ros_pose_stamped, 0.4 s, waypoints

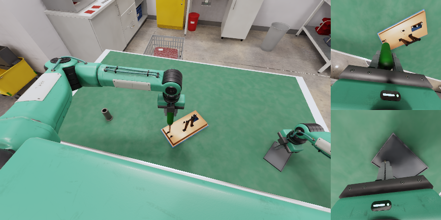R 536 -538 15, 0 0 -100, -97 -26 0, 2. L 484 76 229, 3 0 -100, 17 -99 0, 33. Base. Camera 126 15 774, 56 14 -82, 23 -97 0
right_pose: {position: {x: 0.5363, y: -0.5385, z: 0.0155}, orientation: {x: -0.793, y: 0.610, z: -0.001, w: 0.001}}
right_gripper: {position: 0.0017}
left_pose: {position: {x: 0.4837, y: 0.0763, z: 0.2286}, orientation: {x: -0.996, y: -0.086, z: -0.016, w: 0.000}}
left_gripper: {position: 0.0332}
base: {forward: 0.0000, left: 0.0000, turn_left: 0.000}

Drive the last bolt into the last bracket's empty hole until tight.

right_pose: {position: {x: 0.5363, y: -0.5385, z: 0.0156}, orientation: {x: -0.792, y: 0.610, z: -0.002, w: 0.001}}
right_gripper: {position: 0.0000}
left_pose: {position: {x: 0.4830, y: 0.0758, z: 0.2274}, orientation: {x: -0.996, y: -0.086, z: -0.016, w: 0.001}}
left_gripper: {position: 0.0235}
